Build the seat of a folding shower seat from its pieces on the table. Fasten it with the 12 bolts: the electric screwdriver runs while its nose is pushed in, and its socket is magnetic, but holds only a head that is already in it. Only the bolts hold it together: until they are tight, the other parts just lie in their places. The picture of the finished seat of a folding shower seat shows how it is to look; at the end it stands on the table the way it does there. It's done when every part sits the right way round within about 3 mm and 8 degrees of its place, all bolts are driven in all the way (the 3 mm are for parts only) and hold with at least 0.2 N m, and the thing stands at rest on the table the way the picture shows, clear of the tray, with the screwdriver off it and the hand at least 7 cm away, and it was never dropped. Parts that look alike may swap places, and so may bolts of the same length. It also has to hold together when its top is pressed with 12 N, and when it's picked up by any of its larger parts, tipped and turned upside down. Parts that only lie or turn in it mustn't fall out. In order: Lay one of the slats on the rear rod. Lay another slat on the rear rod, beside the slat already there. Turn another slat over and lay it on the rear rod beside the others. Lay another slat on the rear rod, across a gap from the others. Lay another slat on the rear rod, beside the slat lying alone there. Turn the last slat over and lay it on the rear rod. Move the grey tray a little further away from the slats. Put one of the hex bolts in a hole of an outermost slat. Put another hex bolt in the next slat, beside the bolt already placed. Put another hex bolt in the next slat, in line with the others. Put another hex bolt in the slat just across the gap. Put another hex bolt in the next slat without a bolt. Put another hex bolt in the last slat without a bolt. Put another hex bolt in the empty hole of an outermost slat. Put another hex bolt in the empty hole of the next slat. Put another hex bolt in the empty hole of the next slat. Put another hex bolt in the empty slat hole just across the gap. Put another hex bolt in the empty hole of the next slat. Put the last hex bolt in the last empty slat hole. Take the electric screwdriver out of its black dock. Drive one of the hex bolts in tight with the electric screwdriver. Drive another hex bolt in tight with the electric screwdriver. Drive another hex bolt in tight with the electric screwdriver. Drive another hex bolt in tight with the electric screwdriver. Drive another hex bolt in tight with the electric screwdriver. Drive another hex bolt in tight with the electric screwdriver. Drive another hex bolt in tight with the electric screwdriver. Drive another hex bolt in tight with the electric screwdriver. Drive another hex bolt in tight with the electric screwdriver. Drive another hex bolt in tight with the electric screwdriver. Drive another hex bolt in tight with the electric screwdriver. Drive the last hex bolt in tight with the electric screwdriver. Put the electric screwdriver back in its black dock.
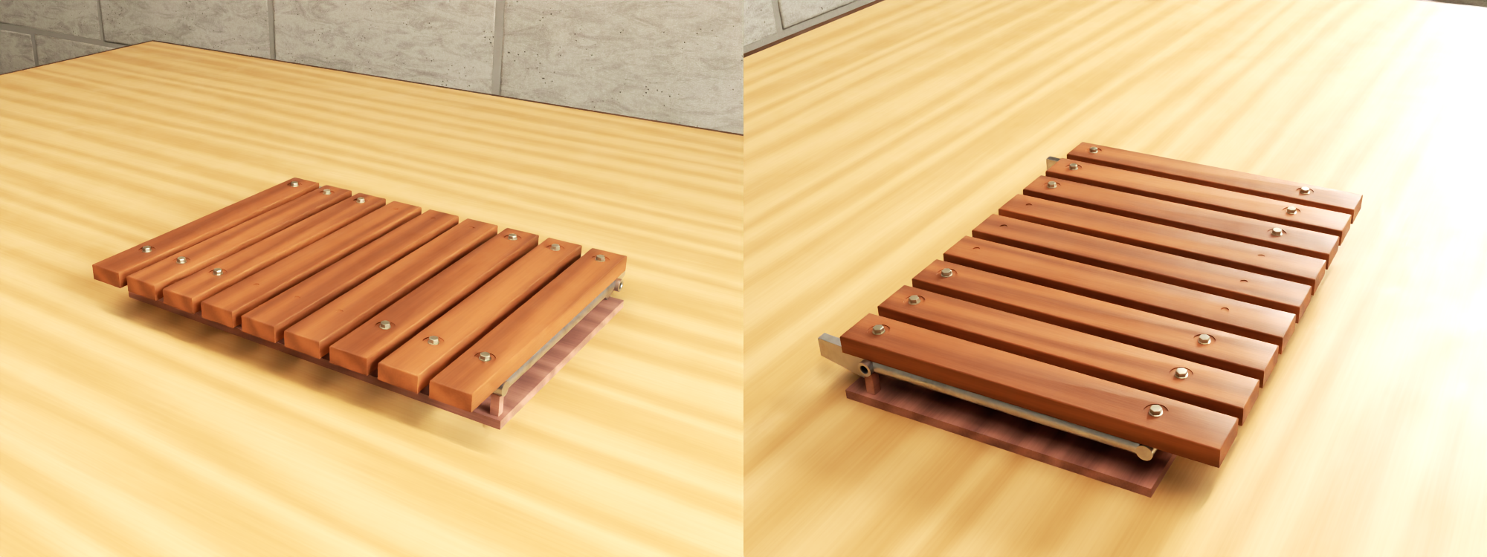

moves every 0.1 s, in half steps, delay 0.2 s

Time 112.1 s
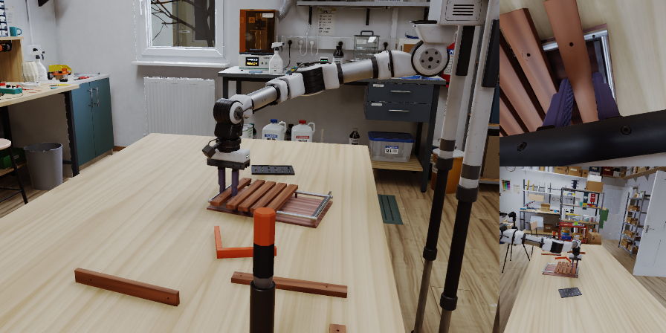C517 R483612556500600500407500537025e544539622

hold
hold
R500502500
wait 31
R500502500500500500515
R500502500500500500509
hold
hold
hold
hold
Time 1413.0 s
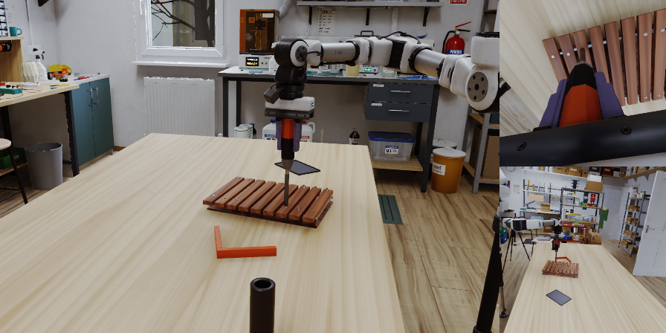C517 R521572528500600500407500538030e598515576

R501506498
R500506500
hold
R500506500
hold
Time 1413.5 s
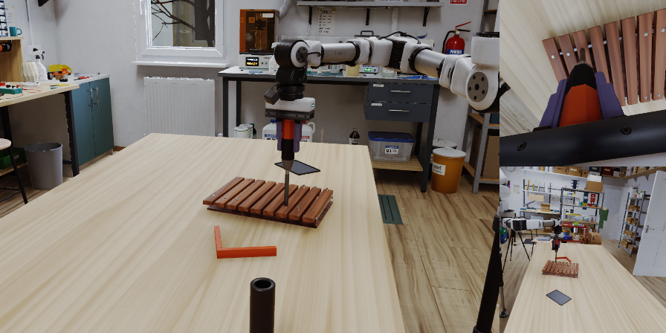C517 R521572528500600500407500538030e598515576

hold
hold
hold
R500506500
hold
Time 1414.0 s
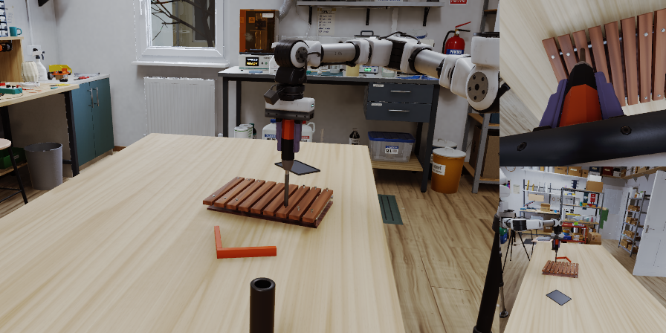C517 R521573528500600500407500538030e598515576

hold
hold
R502506501
hold
hold
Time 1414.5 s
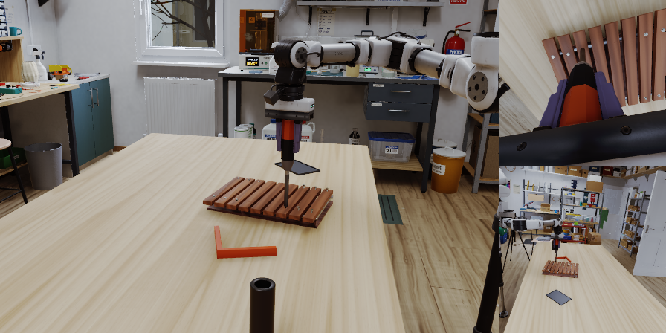C517 R521573528500600500407500538030e599515576

R501506498
hold
hold
hold
R500506500
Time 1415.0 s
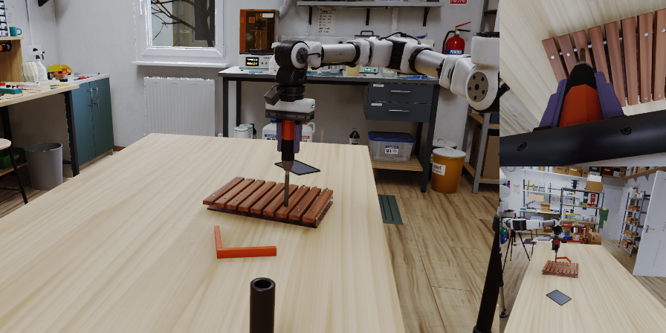C517 R522573528500600500407500538030e599515576

hold
R501508498
hold
hold
R500506500
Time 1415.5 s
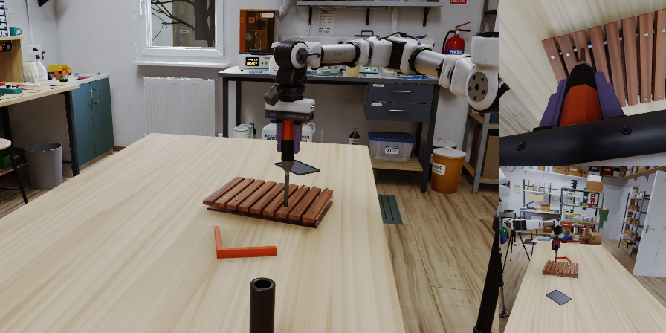C517 R522573528500600500407500538030e598515576

hold
hold
R500508500
hold
hold
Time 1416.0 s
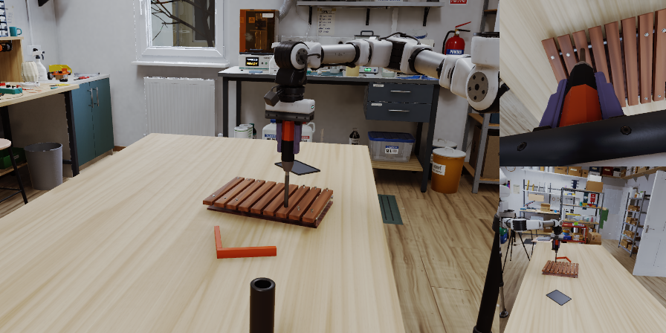C517 R521573528500600500407500538030e598515576

hold
hold
hold
hold
hold
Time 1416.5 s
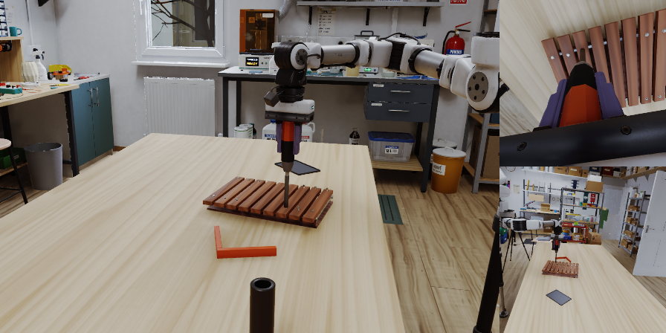C517 R521574528500600500407500538030e598516576

hold
R500506500
R501508498
hold
hold
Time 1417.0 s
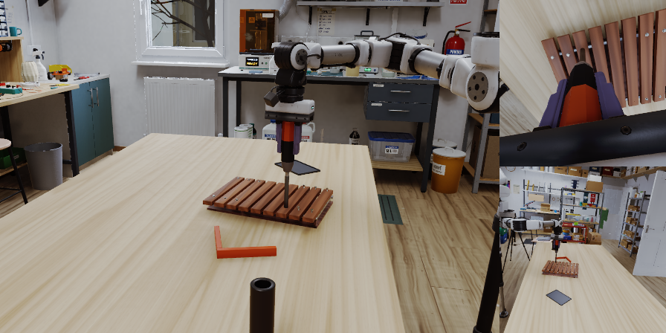C517 R521574528500600500407500538030e598516576

R500506500
hold
hold
hold
hold
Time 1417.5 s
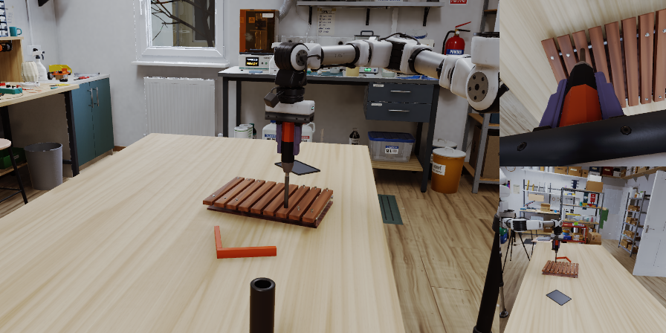C517 R521574528500600500407500538030e598516576

hold
hold
hold
hold
hold
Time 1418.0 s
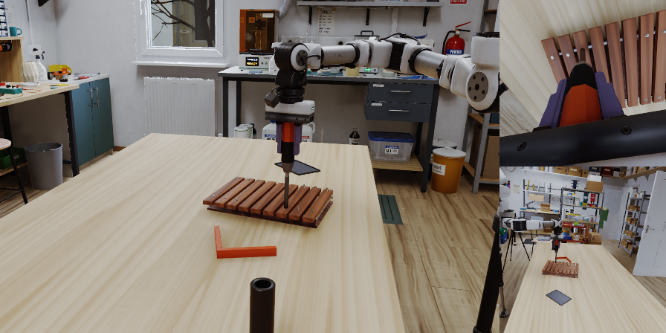C517 R521574528500600500407500537030e598516576

hold
hold
hold
hold
hold
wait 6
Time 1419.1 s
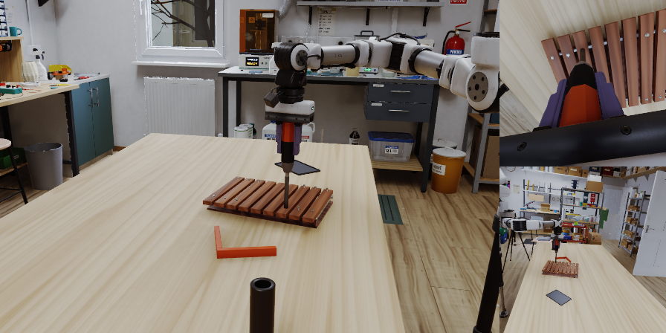C517 R521574528500600500407500538031e598516576

hold
hold
hold
hold
hold
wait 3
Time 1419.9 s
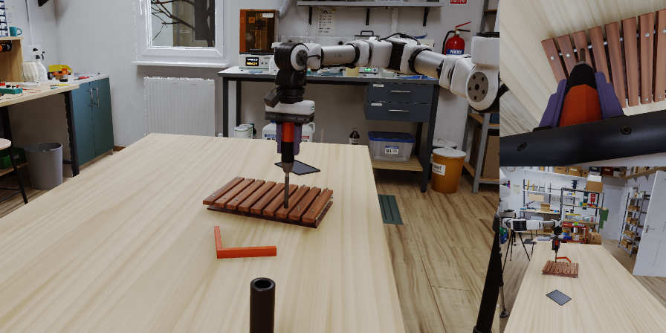C517 R521574528500600500407500538031e598516576

hold
hold
hold
hold
hold
hold
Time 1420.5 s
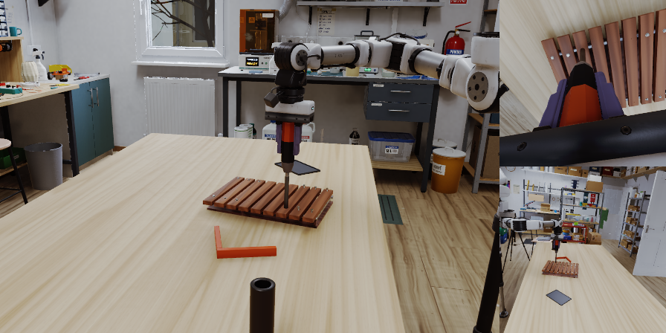C517 R521574528500600500407500538031e598516576

hold
hold
hold
hold
hold
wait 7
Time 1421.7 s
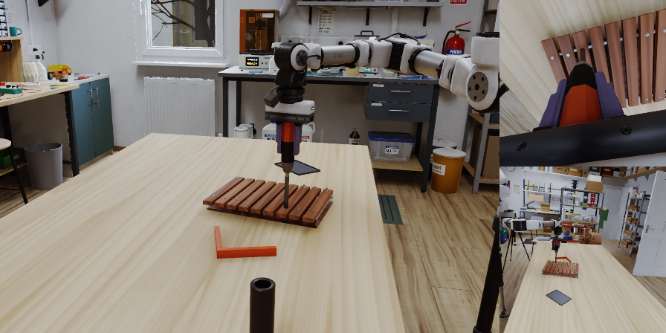C517 R521574528500600500407500538031e598516576

hold
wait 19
R498502499
R498498499
R500494500
R504486501
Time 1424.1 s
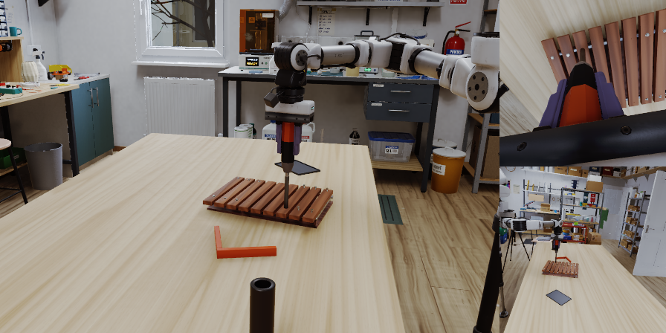C517 R521574528500600500407500538031e598515576

R507474500
R520466497
R532470494
R536478494
R532486496
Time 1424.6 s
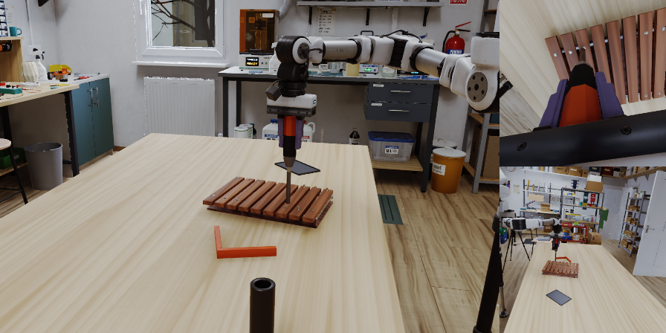C517 R524569528500600500407500538031e602513576

R520492497
hold
hold
R500498500500498500500
hold
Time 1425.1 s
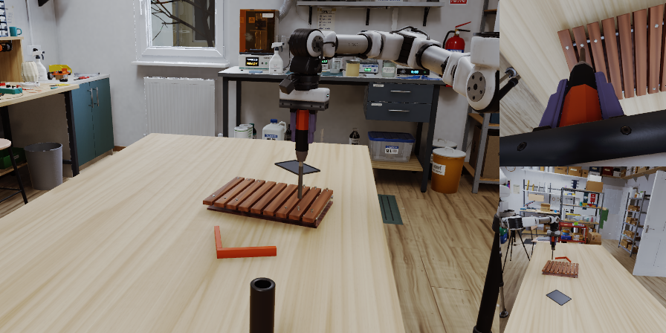C517 R530566527500600500407500538031e605512577

hold
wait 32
R501500498
R500504497
R496506495
R498508493
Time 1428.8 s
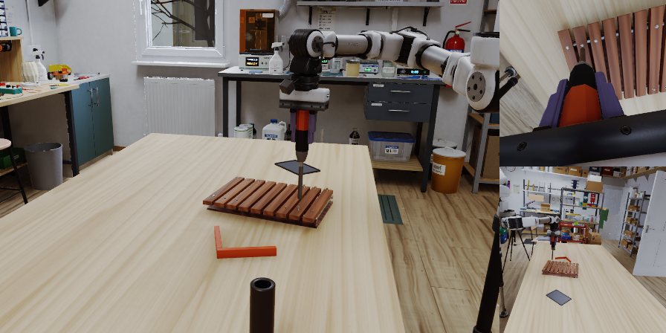C517 R530567527500600500407500537031e605512577

R499508494
R498506496
R498506499
R500508500
R501510498
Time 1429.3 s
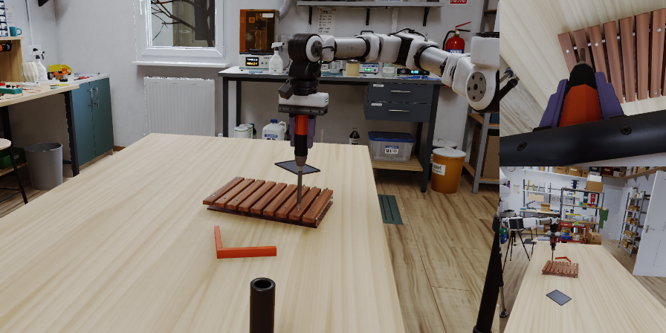C517 R529569525500600500407500537031e604513577

R501508498
R502506501
hold
hold
R500500500
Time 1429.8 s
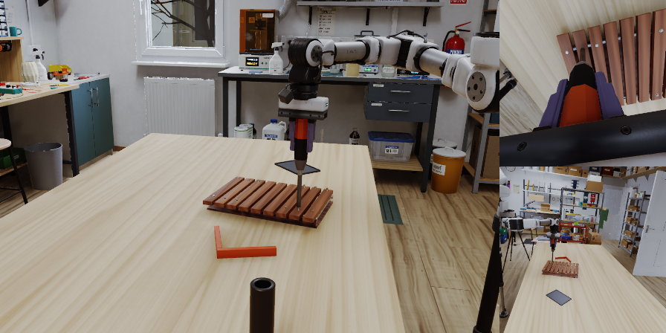C517 R529571526500600500407500537031e604514577

R498500499
hold
R500500497
hold
R503500500
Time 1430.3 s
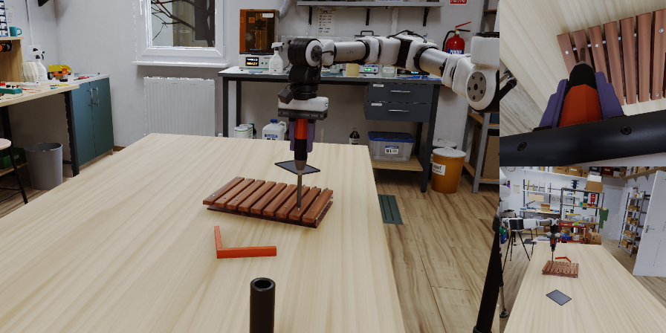C517 R529571525500600500407500537031e603514577

hold
hold
hold
hold
R501500498
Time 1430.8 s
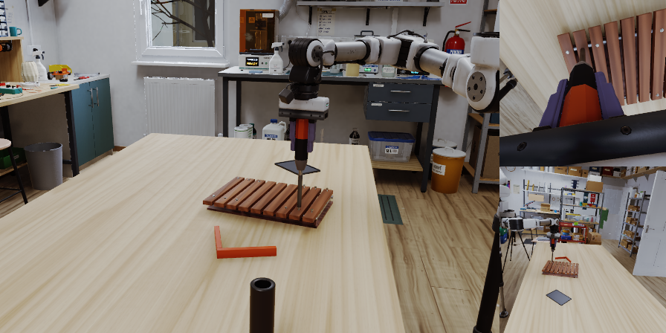C517 R530571525500600500407500537031e604514577

hold
R501500498
R501500498
hold
hold
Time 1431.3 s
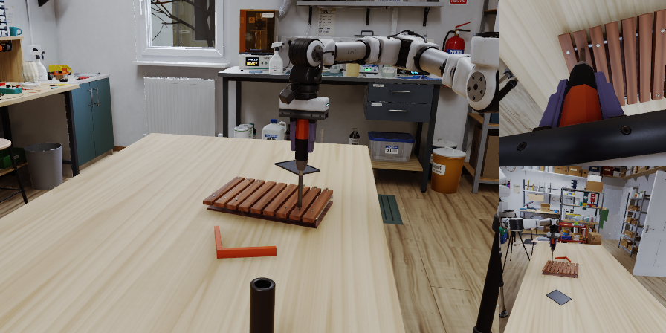C517 R530572525500600500407500537031e604514577

hold
hold
hold
hold
hold
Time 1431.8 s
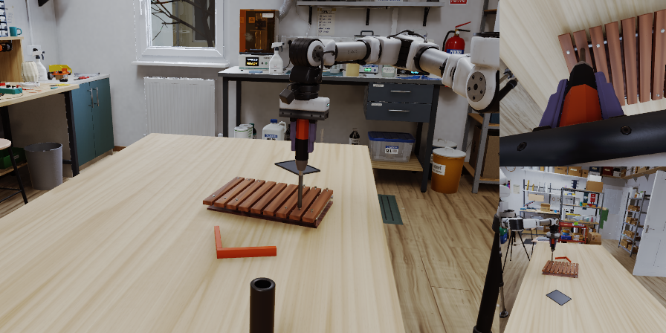C517 R530572525500600500407500537031e604514577

hold
hold
hold
hold
hold
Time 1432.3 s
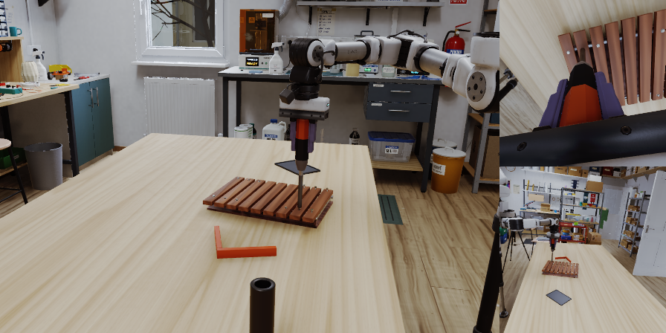C517 R530572525500600500407500537031e604514577

hold
hold
hold
hold
hold
hold
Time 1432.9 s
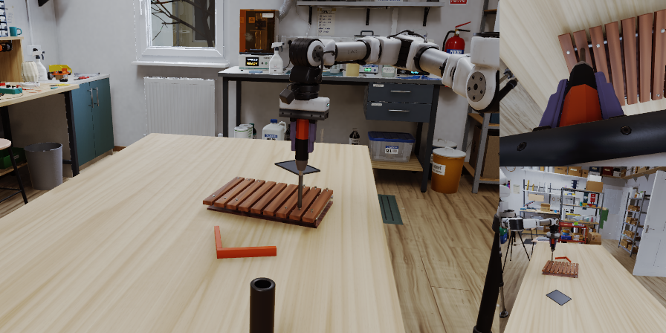C517 R530572525500600500407500537031e604514577

hold
hold
hold
hold
hold
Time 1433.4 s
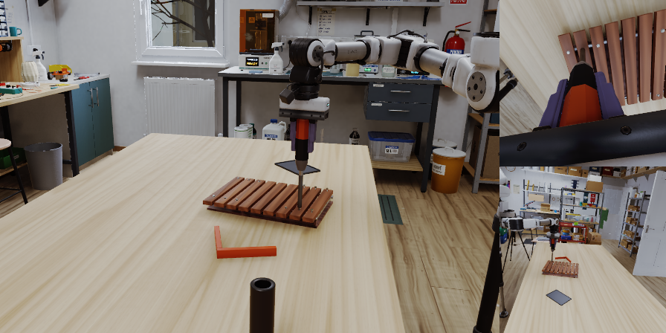C517 R530572525500600500407500537031e604514577

hold
hold
hold
hold
hold
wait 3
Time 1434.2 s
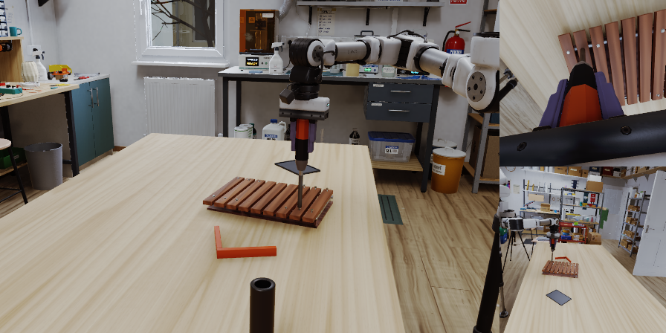C517 R530572525500600500407500537031e604514577

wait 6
R499502502
hold
R498500499
hold
R501498498
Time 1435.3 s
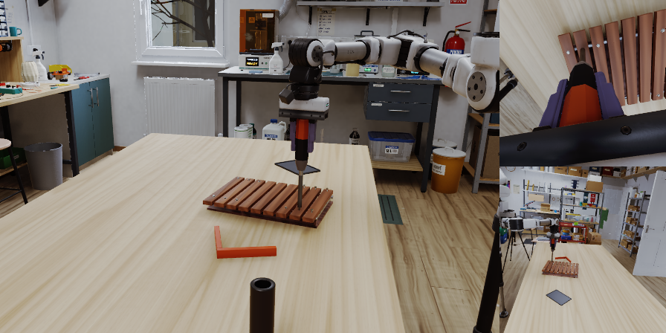C517 R530572525500600500407500537030e604514577

hold
R502498501
R500498503
hold
R499500502
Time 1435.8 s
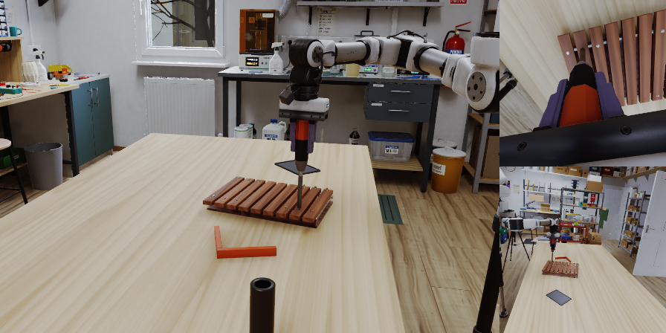C517 R530572525500600500407500537030e604514577

hold
hold
hold
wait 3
R502498501
hold
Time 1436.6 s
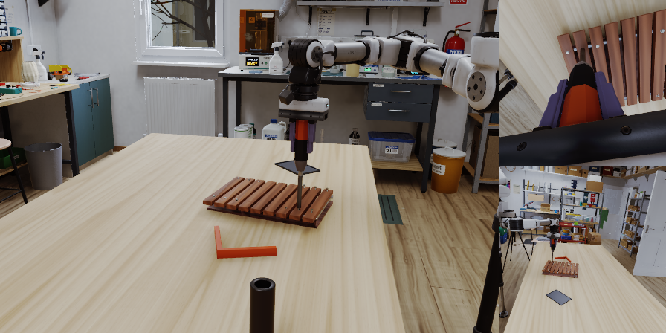C517 R529572525500600499407500537030e604514577

R500498500
hold
hold
hold
hold
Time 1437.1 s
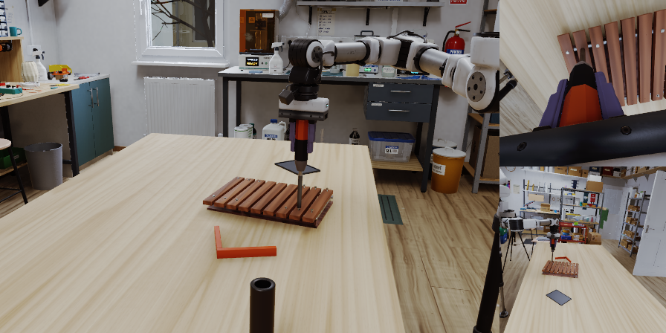C517 R529572525500600499407500537030e604514577

hold
hold
hold
hold
hold
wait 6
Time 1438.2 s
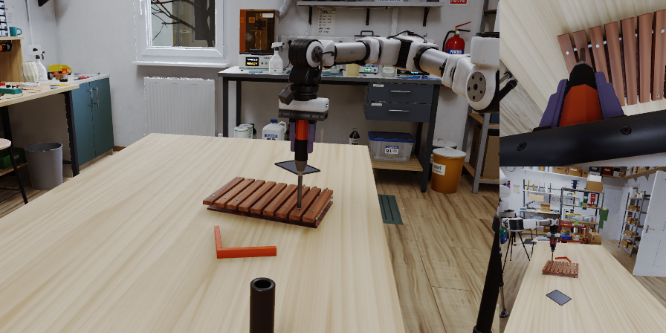C517 R529572525500600499407500537030e604514577

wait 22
R500500500
R500502500
R500504500
R501504498
R501506498
hold
R500506500
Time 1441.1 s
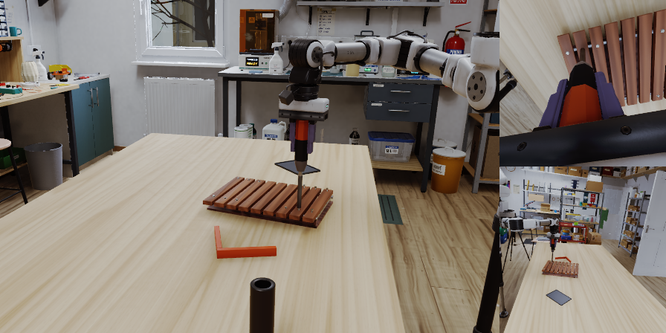C517 R530572525500600500407500537030e604514577

hold
hold
hold
R502506501
hold
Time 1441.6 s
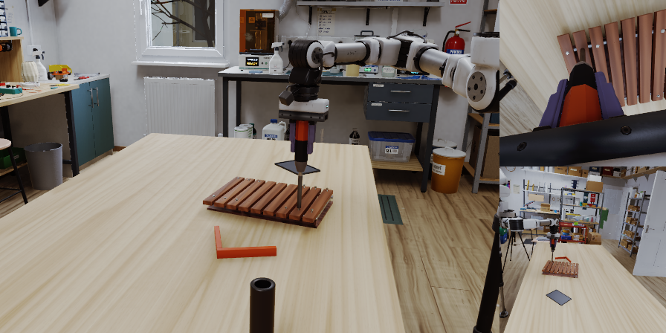C517 R530572525500600500407500537030e604514577

hold
R500506500
hold
hold
R502506501
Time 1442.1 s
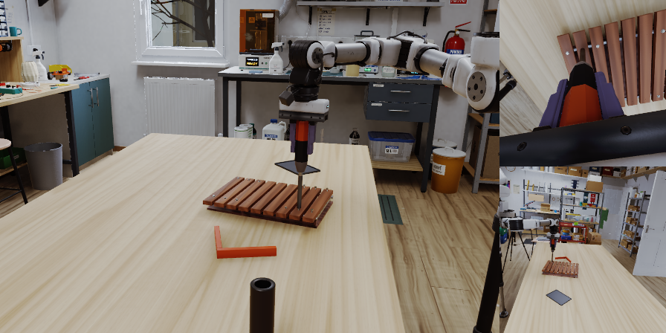C517 R530573525500600500407500537030e604515577

hold
R503506500
hold
R500506500
hold
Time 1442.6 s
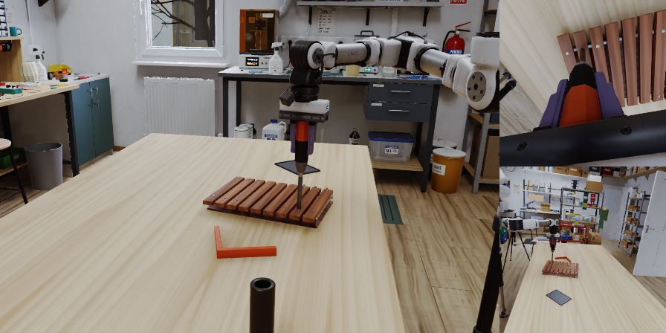C517 R530573525499600500407500537030e604515577

R500506500
R500508500
hold
hold
hold
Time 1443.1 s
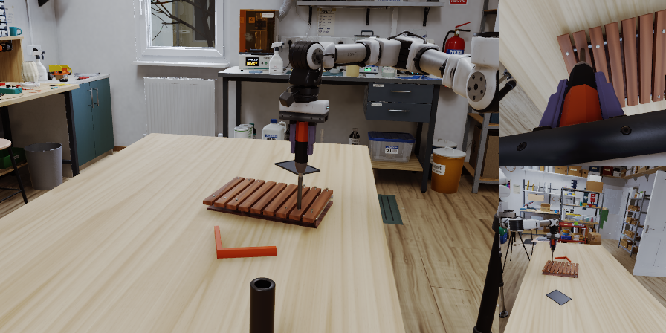C517 R530573525500600500407500537030e604515577

R500506500
hold
hold
hold
R501508498
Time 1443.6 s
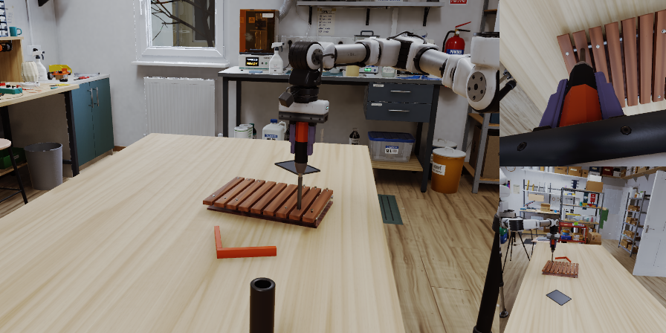C517 R530573525500600500407500537030e604515577

hold
hold
hold
hold
R500508500
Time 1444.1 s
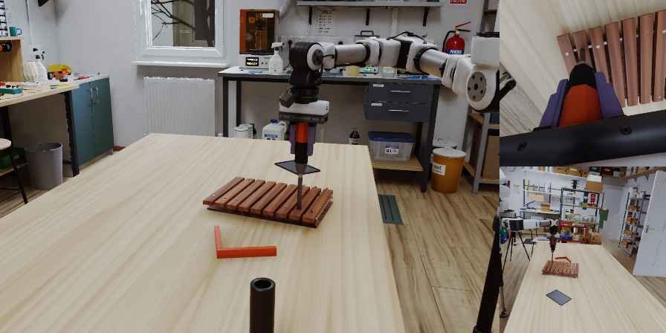C517 R530574525500600500407500537030e604515577

hold
hold
R500508500
hold
hold
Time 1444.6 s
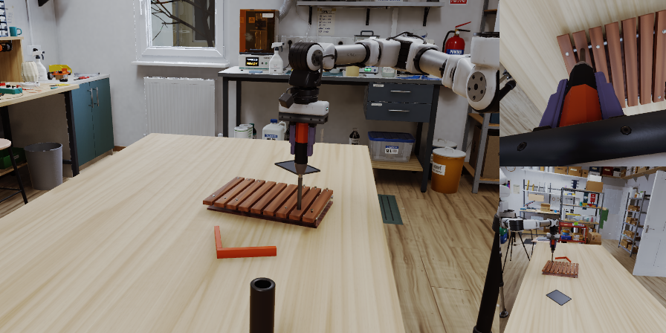C517 R530574525500600500407500537030e604515577

R500508500
hold
R501508498
hold
R500508500
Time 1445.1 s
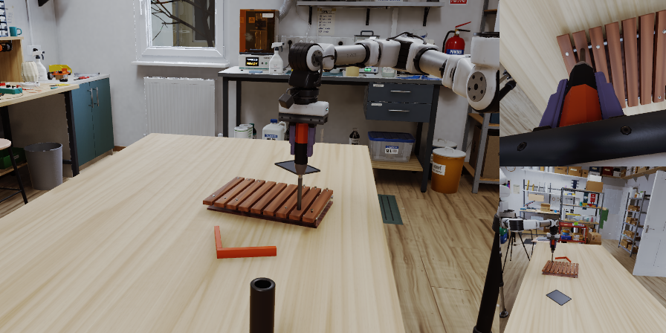C517 R530574525500600500407500537030e604515577

hold
hold
hold
hold
hold
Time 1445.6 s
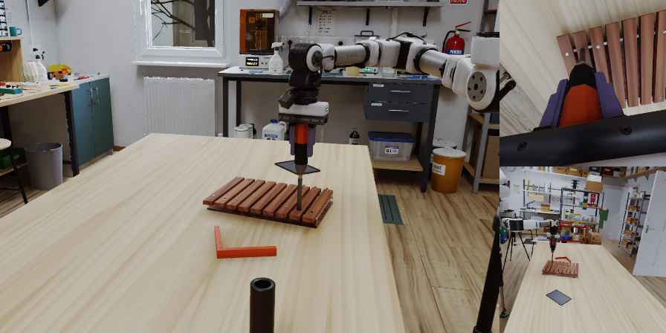C517 R530574525500600500407500537030e603515577

hold
hold
hold
hold
hold
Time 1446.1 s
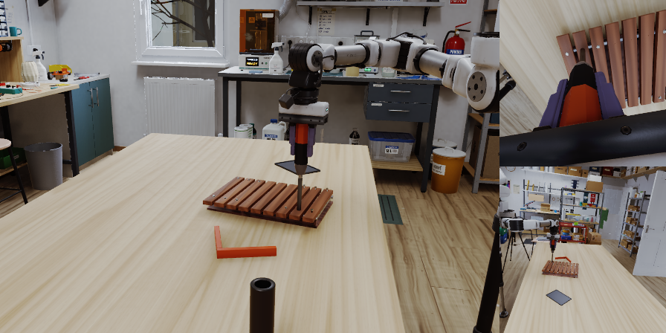C517 R530574525500600500407500537030e604515577

hold
hold
hold
hold
hold
